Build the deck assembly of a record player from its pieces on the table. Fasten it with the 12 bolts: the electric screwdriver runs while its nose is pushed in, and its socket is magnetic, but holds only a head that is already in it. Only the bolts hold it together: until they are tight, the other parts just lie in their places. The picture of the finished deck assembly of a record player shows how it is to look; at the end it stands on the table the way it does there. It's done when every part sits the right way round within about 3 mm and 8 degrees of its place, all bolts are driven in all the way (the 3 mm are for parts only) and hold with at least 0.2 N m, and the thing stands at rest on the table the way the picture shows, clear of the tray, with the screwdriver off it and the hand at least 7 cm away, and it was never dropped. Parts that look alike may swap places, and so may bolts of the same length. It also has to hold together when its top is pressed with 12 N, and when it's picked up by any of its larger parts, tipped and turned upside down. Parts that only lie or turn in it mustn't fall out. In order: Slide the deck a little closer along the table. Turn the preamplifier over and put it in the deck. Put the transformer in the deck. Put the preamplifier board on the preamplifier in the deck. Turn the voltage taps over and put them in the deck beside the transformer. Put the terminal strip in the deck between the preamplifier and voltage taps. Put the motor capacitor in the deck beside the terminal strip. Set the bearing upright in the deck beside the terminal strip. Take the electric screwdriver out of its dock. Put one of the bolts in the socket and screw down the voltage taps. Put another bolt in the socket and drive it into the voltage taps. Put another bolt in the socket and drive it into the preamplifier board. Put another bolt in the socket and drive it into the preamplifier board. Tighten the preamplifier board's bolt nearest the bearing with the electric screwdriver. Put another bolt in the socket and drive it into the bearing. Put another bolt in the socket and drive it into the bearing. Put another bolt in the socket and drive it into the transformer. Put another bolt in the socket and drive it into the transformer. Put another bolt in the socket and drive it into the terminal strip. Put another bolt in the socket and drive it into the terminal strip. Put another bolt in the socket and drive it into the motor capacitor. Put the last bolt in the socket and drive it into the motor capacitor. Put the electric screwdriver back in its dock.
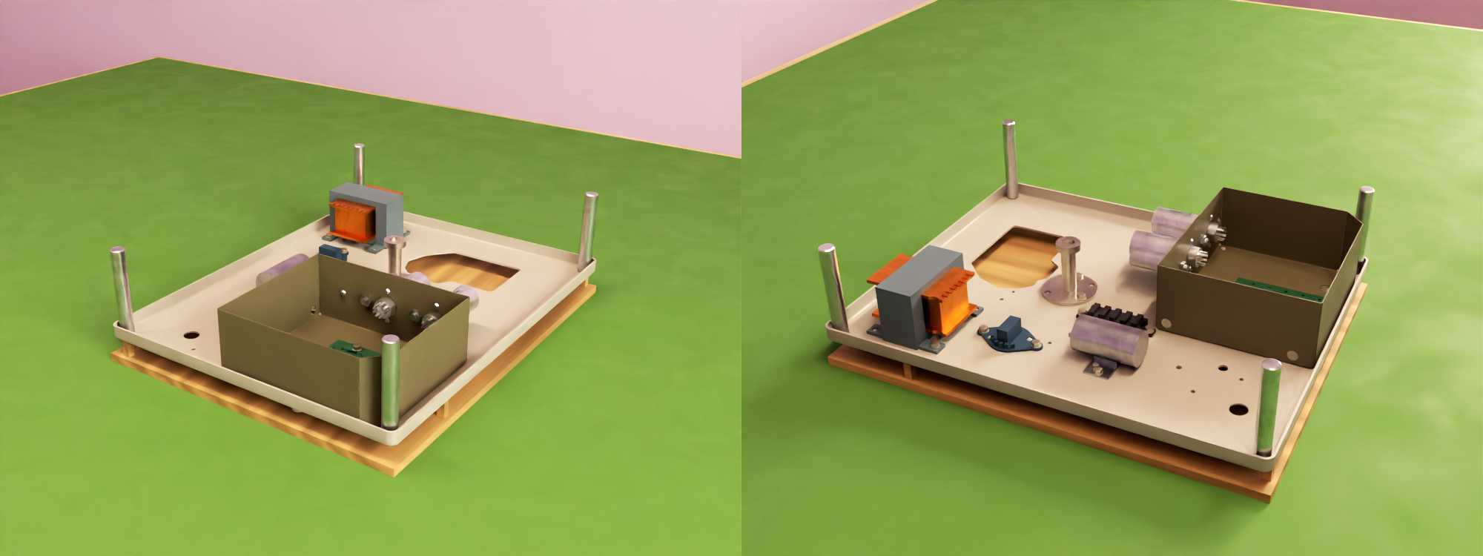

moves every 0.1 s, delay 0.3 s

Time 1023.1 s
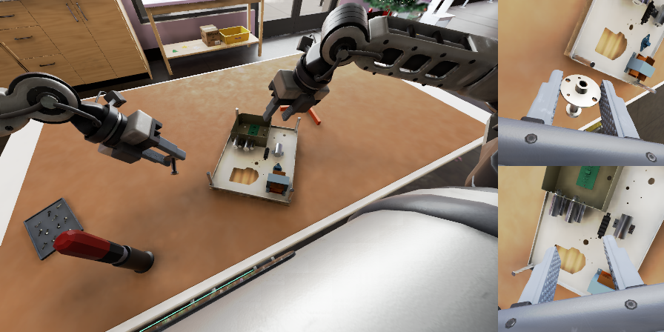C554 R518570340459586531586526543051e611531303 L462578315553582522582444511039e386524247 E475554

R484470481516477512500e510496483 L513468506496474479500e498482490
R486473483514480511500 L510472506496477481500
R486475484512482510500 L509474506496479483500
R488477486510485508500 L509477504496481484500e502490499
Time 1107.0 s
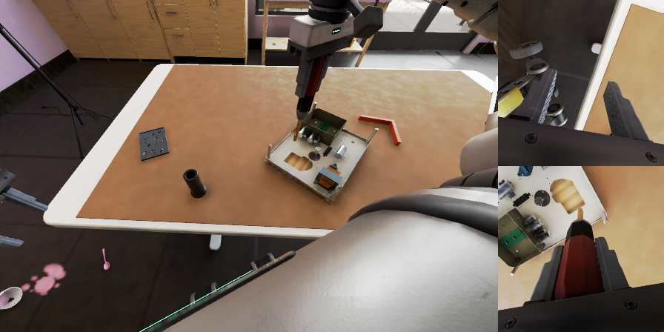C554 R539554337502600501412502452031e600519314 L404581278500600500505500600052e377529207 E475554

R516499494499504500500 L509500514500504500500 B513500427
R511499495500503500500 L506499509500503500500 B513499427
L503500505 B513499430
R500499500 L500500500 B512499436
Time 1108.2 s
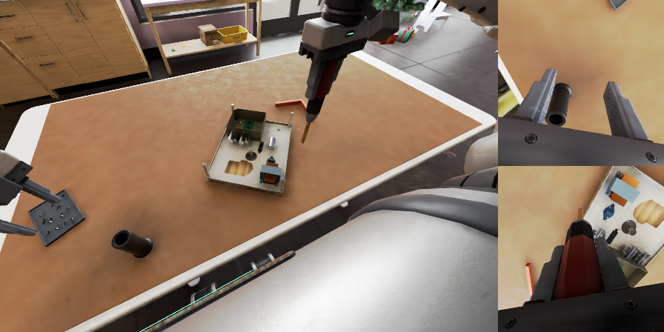C554 R536554338502600500413502450031e602519312 L403581277500600500503500600052e377530210 E475554

R498499501
hold
R500498497 L500499497
R499499500 L499500499
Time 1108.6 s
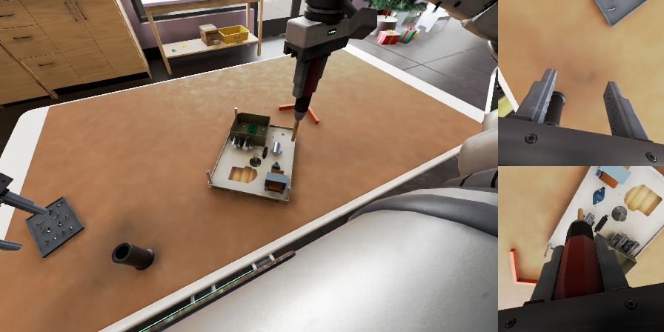C554 R534554339502600500414502448031e599518314 L402582274500600500501500600052e377529205 E475554

hold
hold
hold
hold
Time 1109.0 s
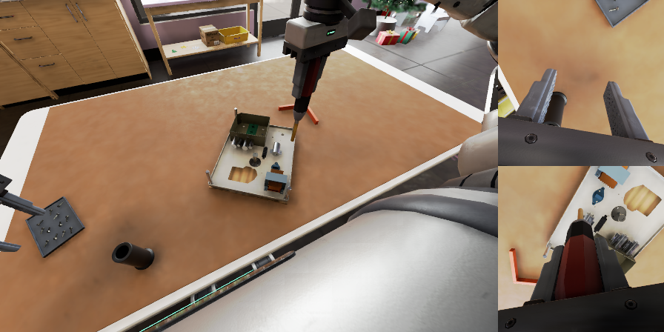C554 R533554339502600500414502448031e598518315 L401582274500600500501500600052e377529206 E475554

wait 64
R497498499499501500500 L498501501500502500496
R487496494497506501500 L490506505500509500500
R475494490495512501500 L480512510500517500493
R463494486493518502500 L472519517500524500500
R455494484490524503500 L467524522500529500493
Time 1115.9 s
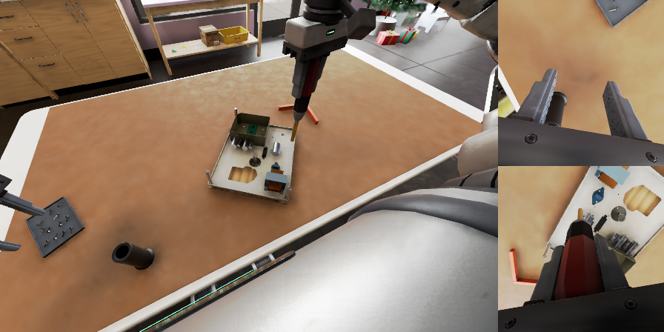C554 R532554338502600499414501450031e596518316 L400582274500600500504500600048e377530206 E475554

R452495483488528503500 L463526523500532500500
R452496484487531504500e471494512 L461525522501533500492
R452496484486533504500 L461525522501533500500e501506520
R452496484485535504500 L462525521501533501493
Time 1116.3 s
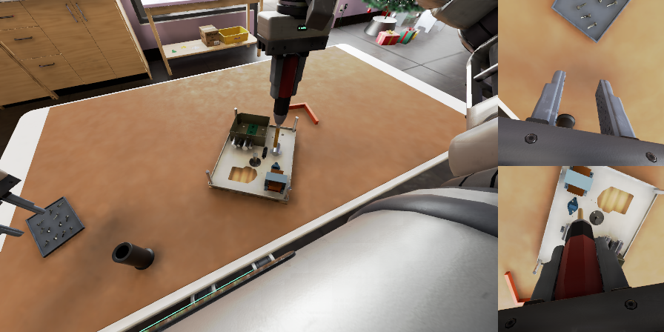C554 R514552331495599485402493483031e584515323 L386592283501600499545500589034e377533212 E475554

R451497485485536504500 L462524523501533501500
R452498486485536505500 L464524522501531500497
R452498485486535505500e485499505 L471525517501525500500
R451498484486533504500 L480524511501518501500
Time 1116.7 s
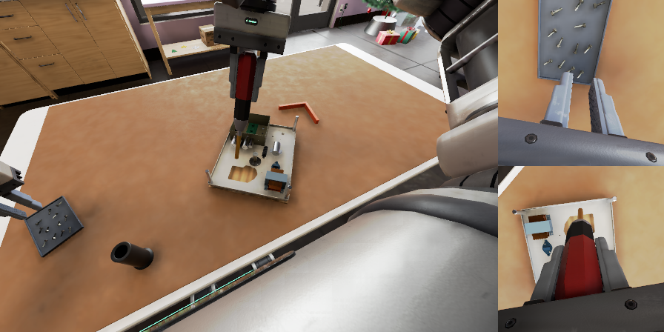C554 R496550326481594472405489528031e574514327 L372600291501600499578500563019e378535222 E475554

R450499484488529504500 L489524505501510501500
R451501486490524503500 L495522502
R459502488493517503500e476497502 L499512501
R469505490495511502500
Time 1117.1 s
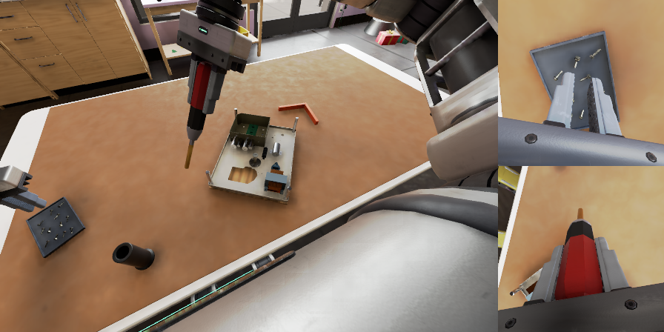C554 R475551319461586468430495572031e566515329 L361612297501600500594499534016e380540231 E475554

R480509494498506502500
R488511497499503501500
R495508498 L500500500
hold
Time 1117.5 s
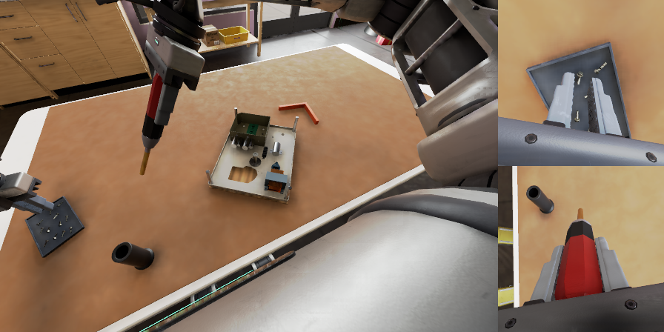C554 R459552314452582470448501586031e557514330 L361616297501600500594499533016e381541231 E475554

R500499500
hold
hold
hold
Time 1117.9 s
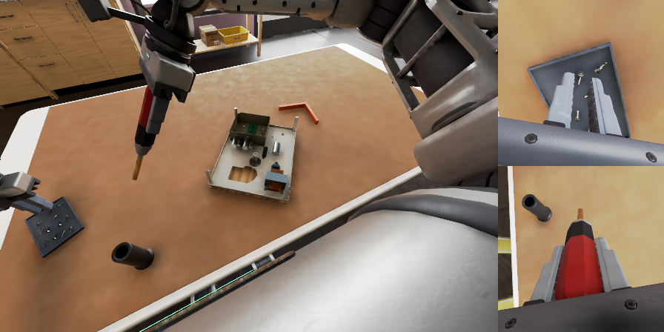C554 R457556314451582470450501587031e555515330 L360616297501600500594499533016e381541231 E475554

R500499500500500501500
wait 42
L500501499500500500495
L501505496500499500500
L501509494
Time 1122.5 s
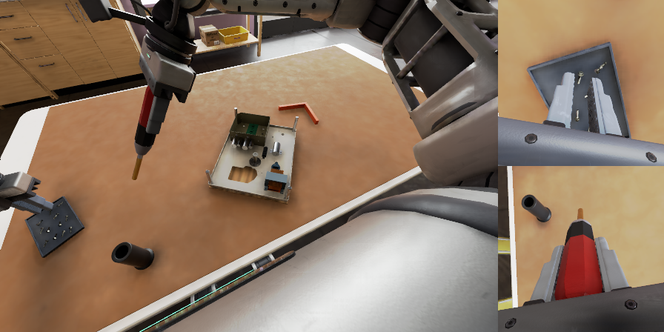C554 R456556314450582471450501586031e556515330 L361616297501600500594499533015e381541231 E475554

L501510495500498500500
L500508498
L500506499
L500505500500500500503
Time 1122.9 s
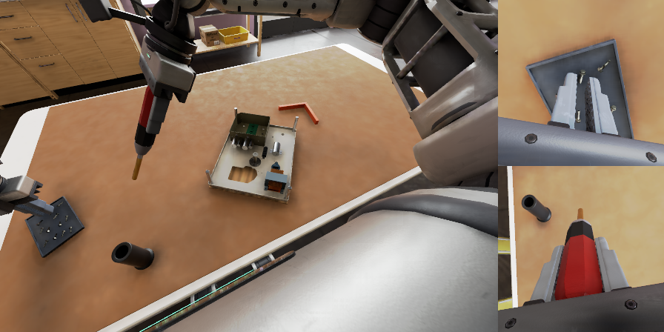C554 R456556314450582471450501586031e556515330 L361619296501600500594499535011e381542230 E475554

hold
L500501500500500500496
L500501500500500500486
hold
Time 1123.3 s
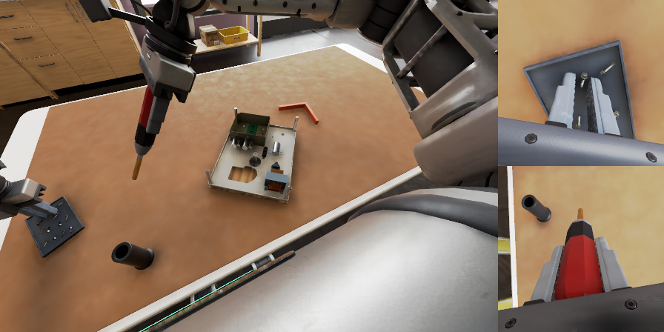C554 R456556314450582471450501586031e556515330 L361621296501600500594499535014e381543230 E475554

hold
hold
hold
hold
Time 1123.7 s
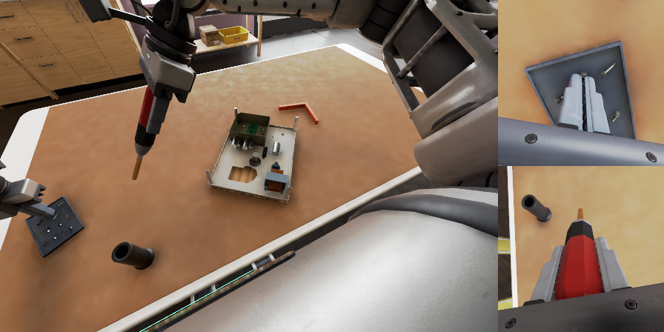C554 R456556314450582471450501586031e556515330 L361621295500600500593500536002e381543230 E475554

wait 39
L501500500
L502494501500501500500
L504487501501502500500
L511483502504506499500
L522484503508512497500
L534485505512519495500
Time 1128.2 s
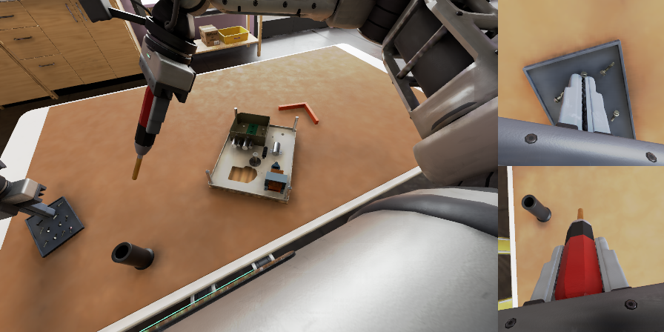C554 R456556314450582470450501586031e556515330 L361619296500600500594500534002e380542229 E475554

L542485505514523494500
L547485504515525494500
L549484504516526494500
L549484505517526494500
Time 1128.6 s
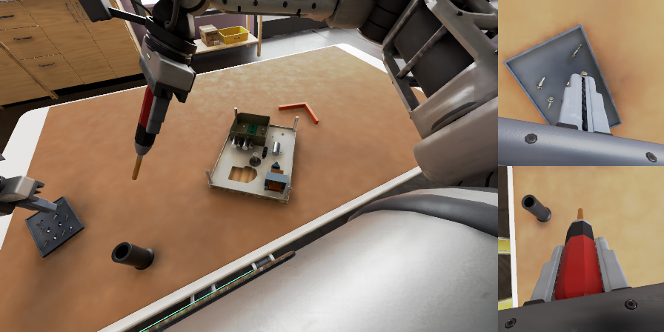C554 R456556314450582470450501586031e556515330 L375612297508599515599491509002e378540220 E475554

L548484505516525493500
L547484505516525493500
L548483505516526494500
L547482503516526494500
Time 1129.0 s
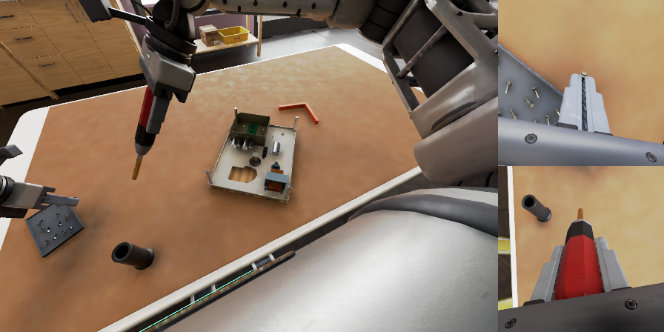C554 R456556314450582470450501586031e556515330 L395605299525591532594485469002e377539211 E475554

L546481501516526494500
L544482500516525494500
L543484501515524494500
L535487501512519495500e501503508
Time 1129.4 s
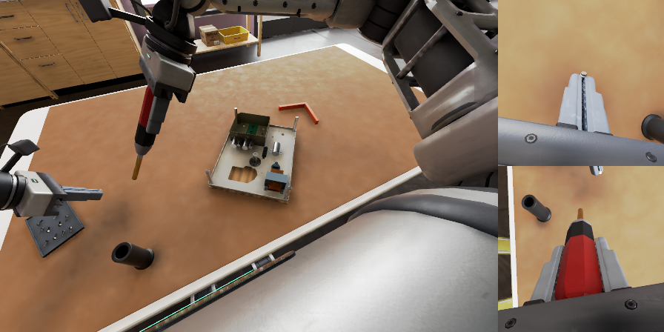C554 R456556314450582470450501586031e556515330 L415597300547580538573489433002e378541209 E475554

L526487502508512497500
L517488503504507498500
L511489503502503499500
L506493502
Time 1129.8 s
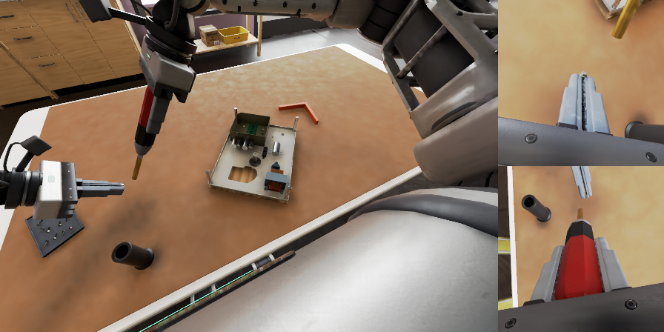C554 R456556314450582471450501586031e556515330 L429592301561570537553498415002e378542212 E475554

hold
hold
hold
hold
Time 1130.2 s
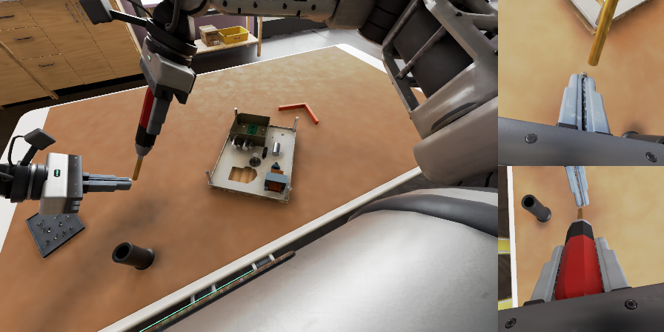C554 R456556314450582471450501586031e556515330 L433589302564568536549500413002e378543213 E475554

L500500500
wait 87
L503500500
L505499500
L505499500
L504500500
L503499500
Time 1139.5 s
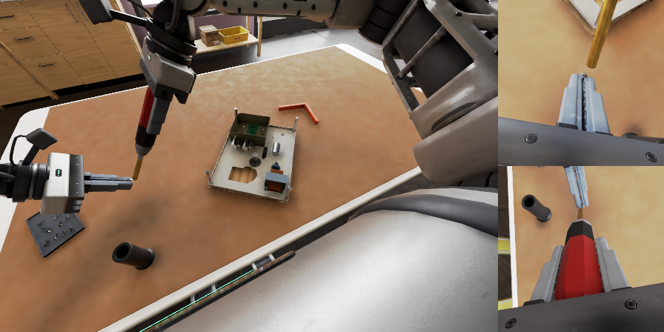C554 R456556314450582471450501586031e556515330 L434589302564568536549500413002e378543213 E475554

hold
L501498500
L502498500
L502497501
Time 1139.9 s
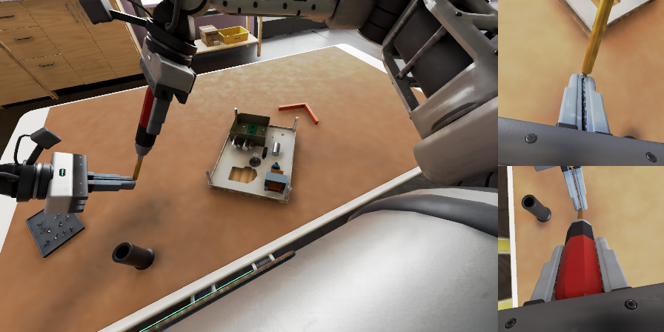C554 R456556314450582471450501586031e556515330 L435588302564568536549500413002e378543214 E475554

L503496502
L503495503
L504493503
L504493503
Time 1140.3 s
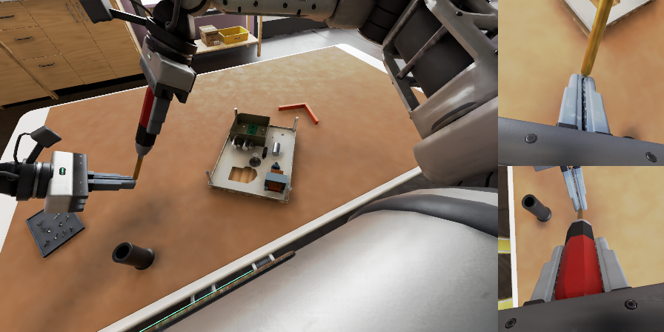C554 R457556314451582471450501586031e556515330 L436588302563569536550499413002e378543214 E475554

L504494502
R499502498 L504494502
hold
hold
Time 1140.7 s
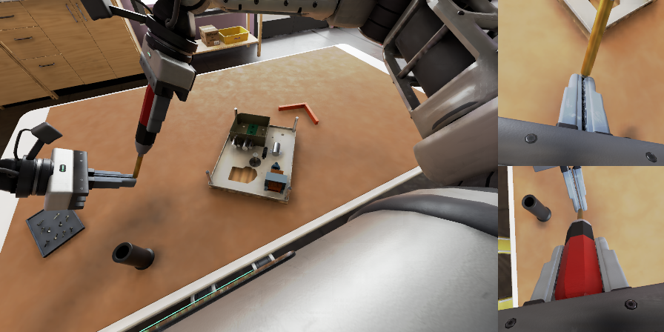C554 R457555314450582471450501586031e556515330 L437587302563569535550499413002e378542215 E475554

hold
hold
hold
hold
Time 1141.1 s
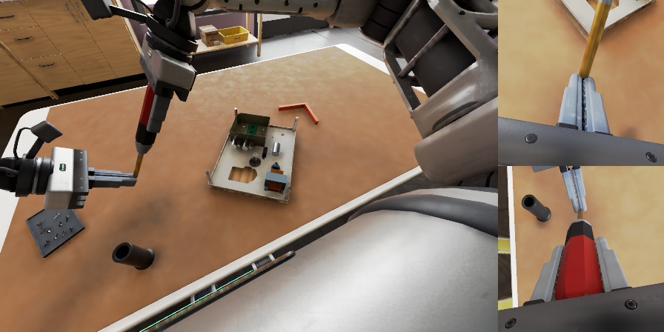C554 R457555314450582471450500586031e556515330 L437586302563569535549499413002e378542215 E475554

hold
hold
hold
hold
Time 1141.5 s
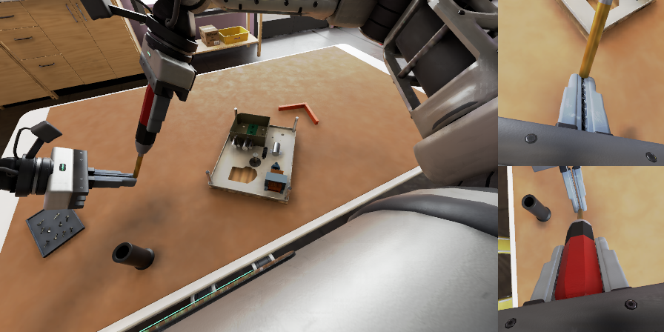C554 R457555314450582471450500587031e556515330 L437586302563569535549499413002e378542215 E475554

hold
hold
hold
hold
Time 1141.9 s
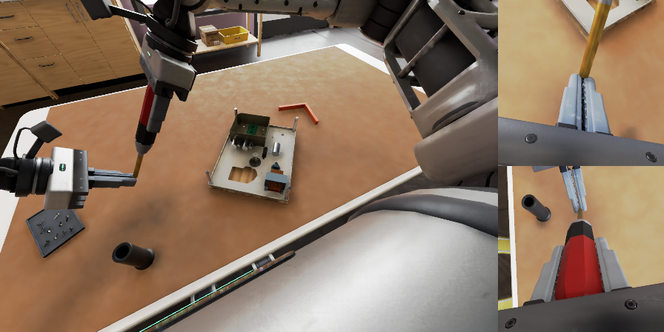C554 R457555314450582471450500587031e556515330 L437586302563569535549499413002e378542215 E475554

hold
hold
hold
hold
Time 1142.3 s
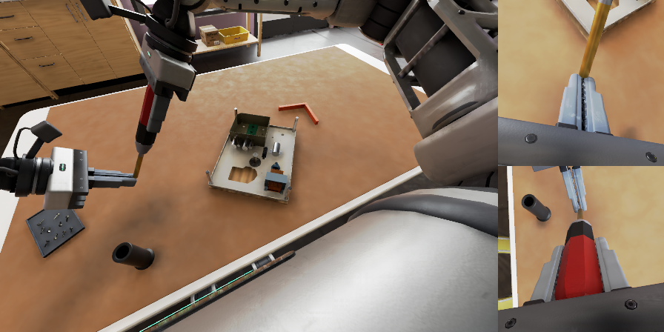C554 R457555314450582471450500587031e556515330 L437586302563569535549499413002e378542215 E475554

hold
hold
hold
hold
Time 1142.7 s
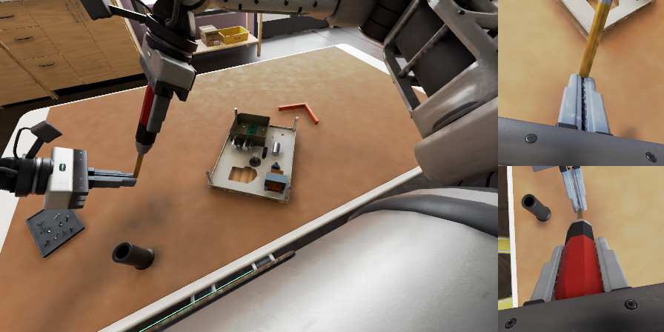C554 R457555314450582471450500587031e556515330 L437586302563569535549499413002e378542215 E475554

hold
hold
hold
hold
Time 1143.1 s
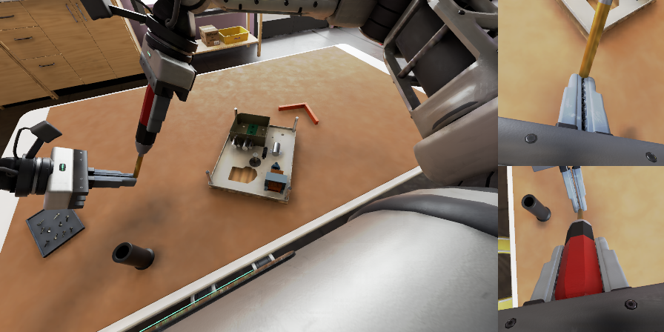C554 R457555314450582471450500587031e556515330 L437586302563569535549499413002e378542215 E475554

L503497502501500499515
L502497502501500499509
hold
hold
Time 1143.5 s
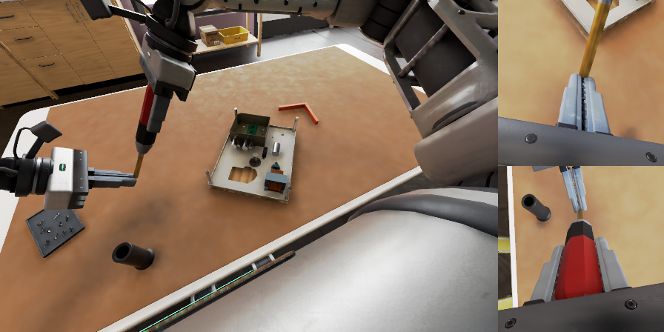C554 R457555314451582471450501586031e556515330 L437586303563569535549499413017e378542215 E475554

R501498500 L499499499
R506493502 L492495496499499500500
R513489505500500499500 L484492493498498501503
R525491508502500496500 L472499493495493504500
